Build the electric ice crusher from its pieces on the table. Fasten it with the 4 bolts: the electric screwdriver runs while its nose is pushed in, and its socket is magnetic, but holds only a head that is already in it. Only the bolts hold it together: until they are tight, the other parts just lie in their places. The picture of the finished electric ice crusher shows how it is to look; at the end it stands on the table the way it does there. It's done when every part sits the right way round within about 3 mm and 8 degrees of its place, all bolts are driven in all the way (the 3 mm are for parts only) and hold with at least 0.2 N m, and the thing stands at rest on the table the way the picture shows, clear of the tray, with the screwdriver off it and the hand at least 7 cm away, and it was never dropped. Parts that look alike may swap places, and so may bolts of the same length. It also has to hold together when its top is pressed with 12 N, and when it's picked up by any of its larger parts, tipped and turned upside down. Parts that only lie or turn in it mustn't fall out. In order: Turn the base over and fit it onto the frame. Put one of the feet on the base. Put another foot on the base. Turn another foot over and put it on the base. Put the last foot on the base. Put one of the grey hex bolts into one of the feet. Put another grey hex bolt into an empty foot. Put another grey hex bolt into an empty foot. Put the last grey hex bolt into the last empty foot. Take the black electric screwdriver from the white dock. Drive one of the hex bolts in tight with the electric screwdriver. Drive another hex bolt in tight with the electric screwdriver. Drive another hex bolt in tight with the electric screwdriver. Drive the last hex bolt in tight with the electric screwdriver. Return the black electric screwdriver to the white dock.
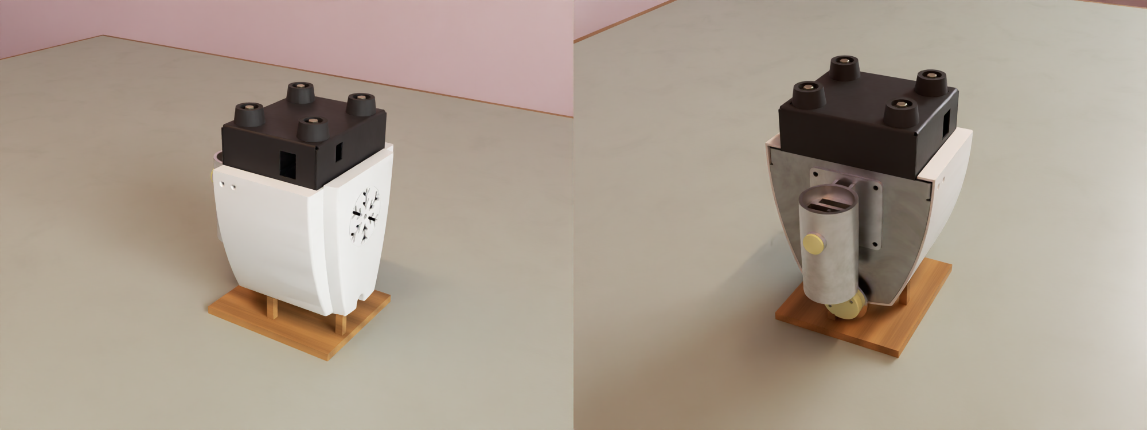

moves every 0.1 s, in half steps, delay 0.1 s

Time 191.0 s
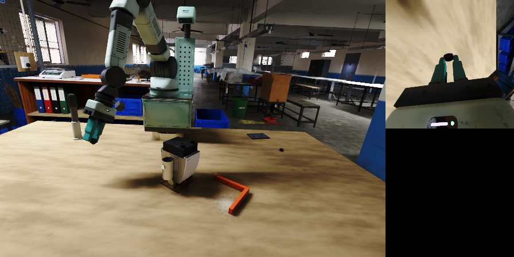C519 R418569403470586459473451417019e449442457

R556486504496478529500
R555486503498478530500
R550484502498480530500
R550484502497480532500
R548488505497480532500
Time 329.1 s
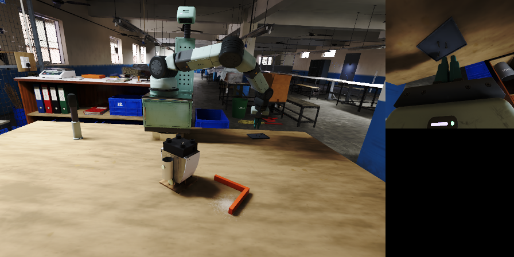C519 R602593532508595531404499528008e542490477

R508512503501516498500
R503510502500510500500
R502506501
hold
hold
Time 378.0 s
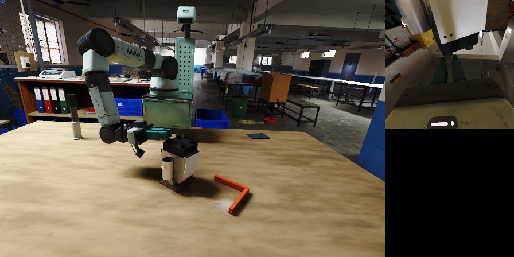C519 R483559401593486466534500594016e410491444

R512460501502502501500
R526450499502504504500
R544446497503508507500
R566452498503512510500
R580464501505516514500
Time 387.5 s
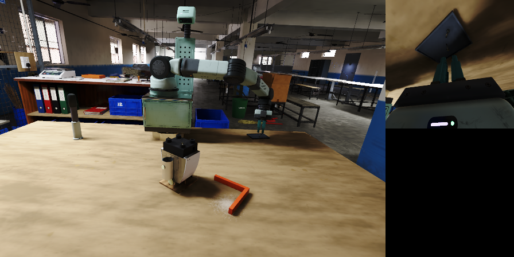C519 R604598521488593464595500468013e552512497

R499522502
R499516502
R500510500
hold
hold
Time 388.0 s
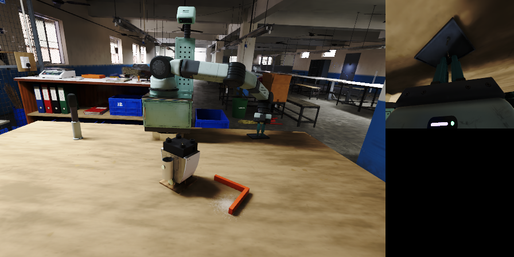C519 R604603522488593465594500466013e552515498

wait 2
Re501488508
hold
R500500500
R500504500
hold
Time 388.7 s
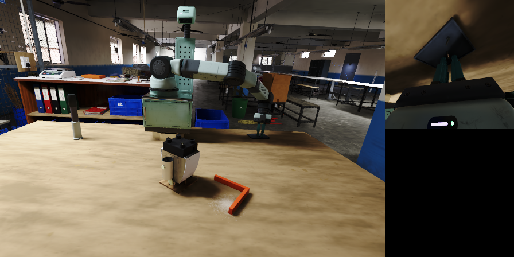C519 R604603521488593465594500466013e552513499

hold
R499502502
hold
R500502500
R500502500502500501496
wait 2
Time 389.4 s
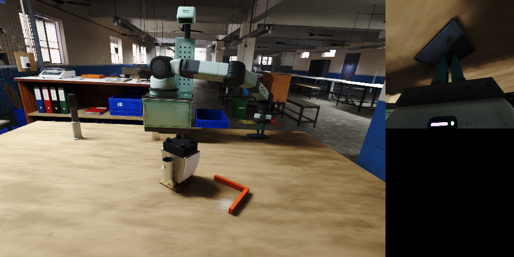C519 R604603521487593465594500466013e552514499

R500502500500500500497
hold
hold
hold
R498502499500500500497
hold
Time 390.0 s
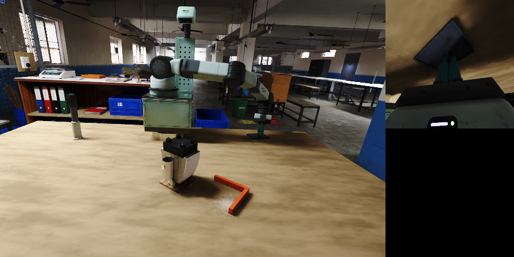C519 R604603521487593465594500466006e552514499

hold
R500502500
Re504482515
hold
hold
hold
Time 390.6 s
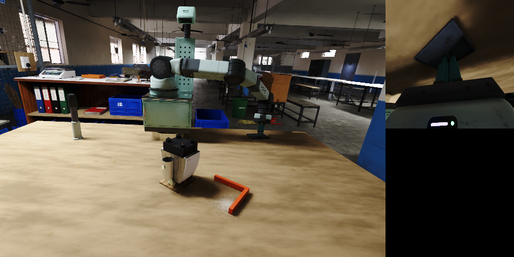C519 R604603522487593465594500466006e552511501

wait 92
R500500500
R500494500
R500484497
R499468487
R498452476497498500500
R495436462494494501500
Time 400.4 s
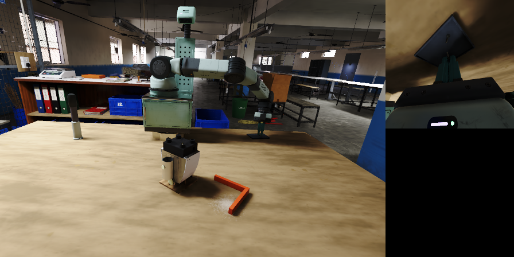C519 R604599520487593465594500466006e552507498

R493428448493490503500
R488430432489486505500
R483436418485482504500
R480440409482478504500
R476444406482476504500
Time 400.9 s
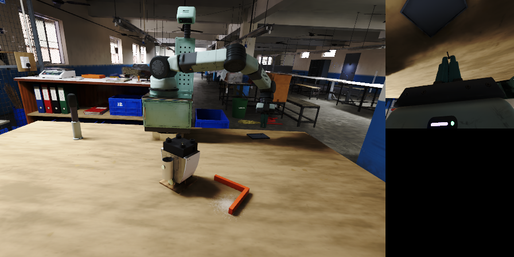C519 R601581503490589455598499478006e546491487

R469448406480476503500
R466452404479474502500e459442451
R466456401476472502500
R464460400477472501500
R459462406477472498500
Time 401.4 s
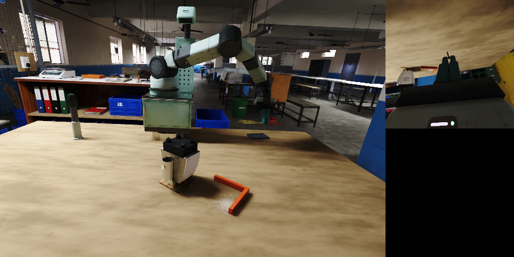C519 R594569480500580439600500500006e538478477

R456464411477472498500e445448463
R456466414475470497500
R457468417476470495500
R451468420477470494500
R447470422477472494500e436460469
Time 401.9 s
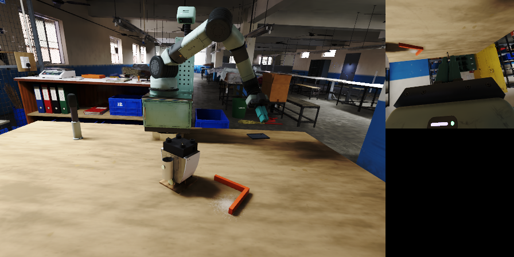C519 R581559454523563426596500530006e520461466

R444474427479472492500
R442476431478470489500
R440476437479470488500
R434476438479470488500
R432476441479470488500e418492456
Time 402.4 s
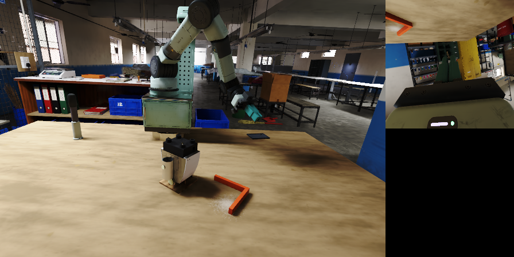C519 R566552436548545425584500554006e503454457

R431478445481470486500
R429480448482470484500
R430480454483470483500
R431482462484468481500
R426484466484468481500
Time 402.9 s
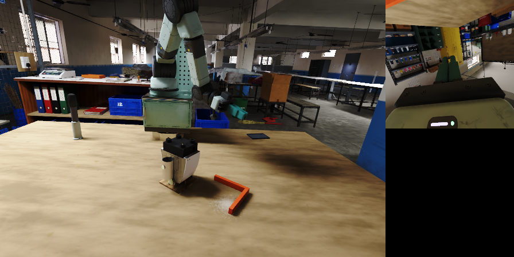C519 R548547423572526435567500574006e480456446

R426484469487470481500
R423482469485470479500
R423484474486468478500
R422490478488468479500
R417494482491468479500
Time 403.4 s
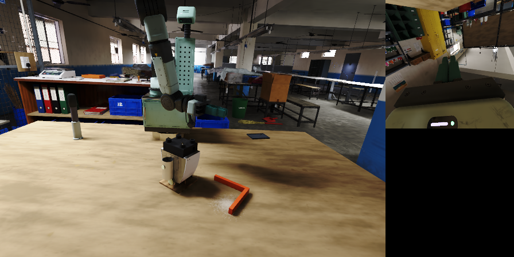C519 R530543416588506453547500588006e460460441

R412500485491468479500
R408506488492470477500
R408516490494472478500
R410528494496474482500
R420536499496478485500
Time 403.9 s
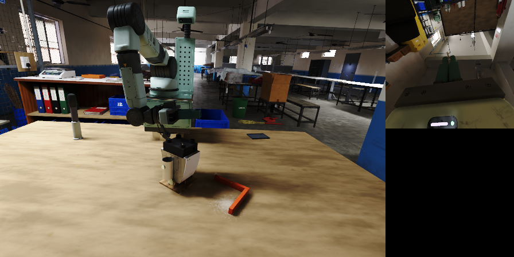C519 R504545411597484481520500598006e438476436

R433538504498486489500
R452538505499490492500
R473530503
R487522501
Re489512502
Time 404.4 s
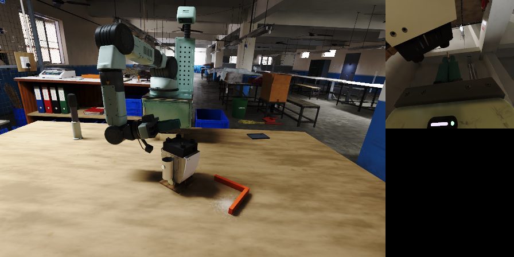C519 R490554412597477491509500600006e431488434

hold
hold
R500500500
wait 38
R500504500501500498500
R501506498503500500500
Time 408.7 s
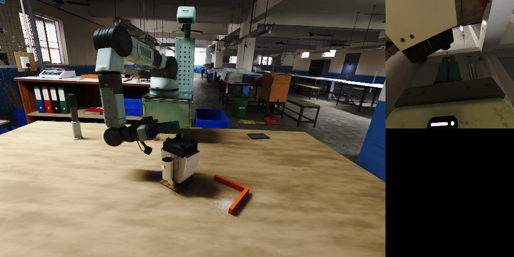C519 R490555412597477491509500600006e430489434

R501512498503500500500
R501514498503500500500
R500512500503500500500
R500506500503500500500
hold
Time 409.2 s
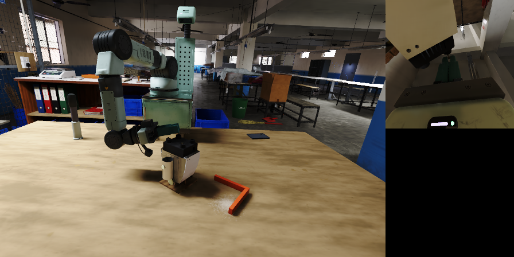C519 R490557412597476490509497600006e430492433

hold
hold
hold
Re492500504
hold
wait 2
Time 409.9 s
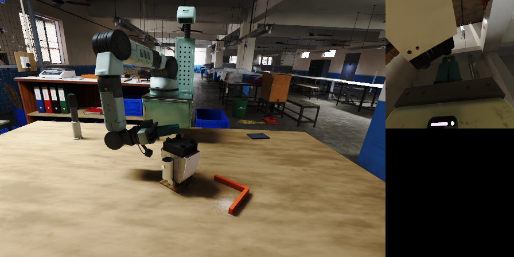C519 R490558412597476490509497600006e429492434

hold
hold
hold
hold
R500500500499500502500
R500500500498500506500
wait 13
R500502500
hold
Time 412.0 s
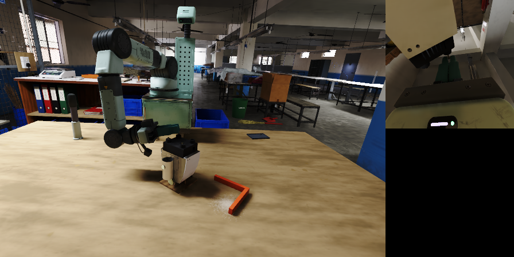C519 R490558412597479490509498600006e429491434

R500502500
R500502500
hold
R500502500
R500504500
hold
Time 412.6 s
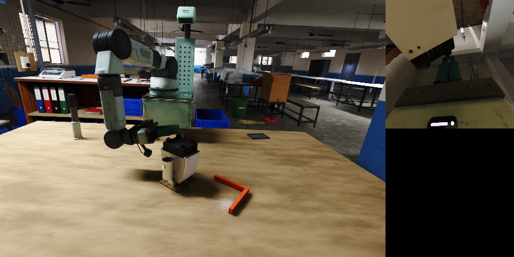C519 R490558412597479490509498600006e429491434

R500502500
R500502500
hold
R500502500
R500502500
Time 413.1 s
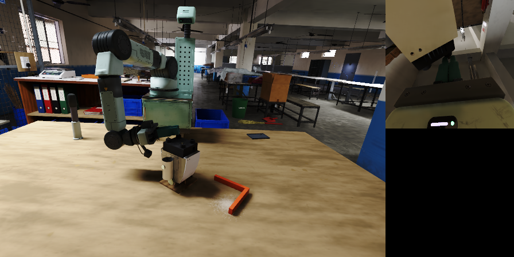C519 R490559412597479490509498600006e429492434

hold
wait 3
Re483502507
hold
R498500499
hold
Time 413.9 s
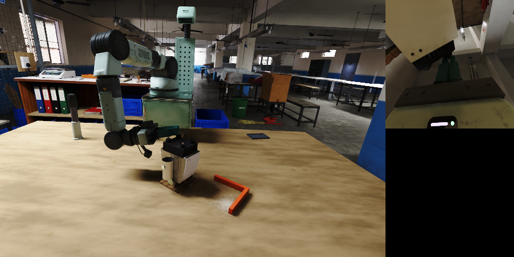C519 R490559412597479490509498600006e427492435

hold
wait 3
R500500500497500498500
R500500500492500497500
hold
hold
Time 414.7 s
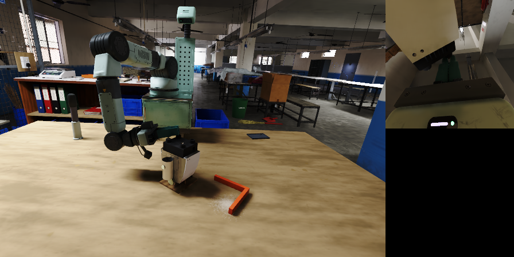C519 R490559411597477491509501600006e427493434

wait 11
R500502500
hold
R500504500
hold
R500502500
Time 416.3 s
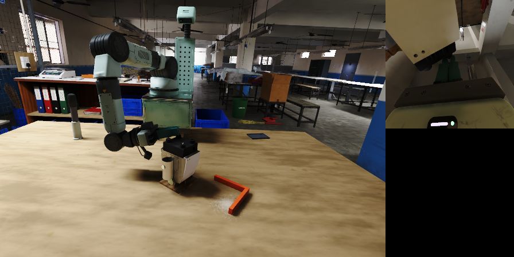C519 R490560412597477491509501600006e427494434

R500502500
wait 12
R500500500
R500498500500500500510
hold
hold
hold
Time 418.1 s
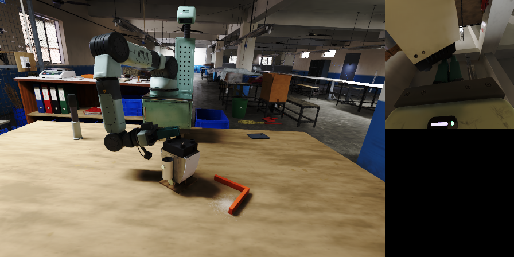C519 R490560412597477491509501600016e427494434

hold
hold
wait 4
Re490504503
hold
hold
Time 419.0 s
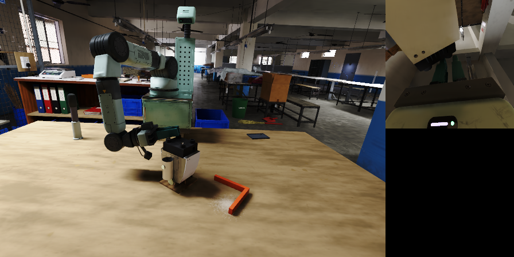C519 R490560412597477491509501600016e425494435

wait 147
R500498500
R500494500
R502488501
R503474502
R508460503
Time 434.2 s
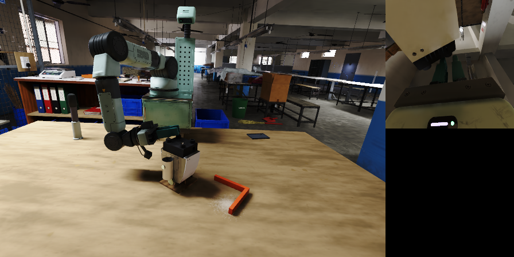C519 R490558412597477491509501600016e426491435

R520450507500498503500
R536444511500494507500
R555442520501492513500
R570450529501490516500
R588462539500486520500
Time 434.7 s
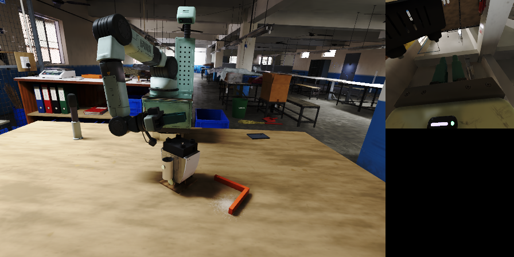C519 R499544415598483495505501600016e433474438

R600474546500484524503
R598488549500482527500
R598496552499482529496
R595502554497482528500
R598506556497482528497
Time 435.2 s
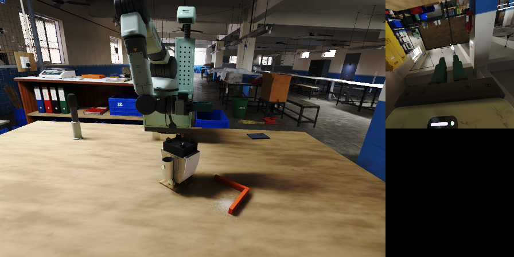C519 R525540427599506510490501600013e453458443

R594512558496482529500
R588516559494482528500
R584518561494482528500
R580518563493482527500
R581516569493482527503
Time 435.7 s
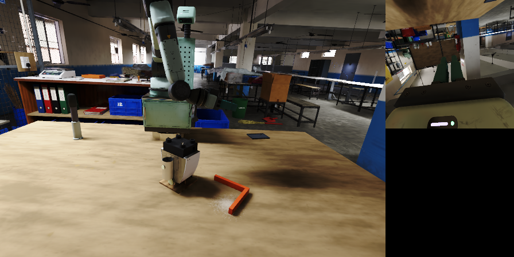C519 R546543441593529524475501597012e468451448

R582516571491482526500
R577520571490484525500
R576524575490484525495
R573528577490484525500
R571530579491484523500
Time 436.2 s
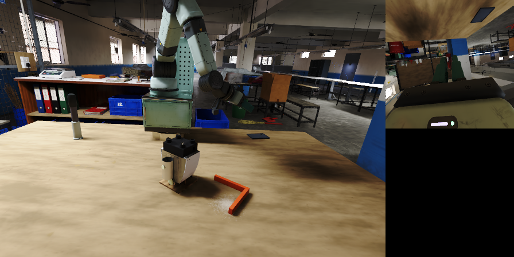C519 R569549462577553535458501591011e491446458

R569530579489486522500
R565530581488486521500
R565530581489486519500
R563530583490486517500
R562532585490488517500
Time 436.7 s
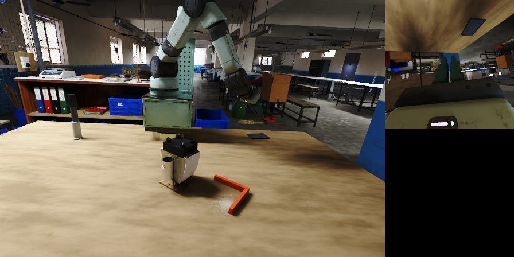C519 R587557483560570538446500584010e509448469

R559536585487488518500
R553540583488488516500
R552546589489488515500
R544548586489490512500
R541548587489490512500
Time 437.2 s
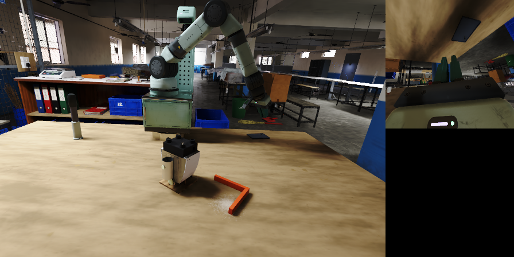C519 R601568506545581537437500578010e529455488

R539548590490490510500
R536550590491492509500
R531560579493494507500
R526570576495496506500
R518568553496498505500
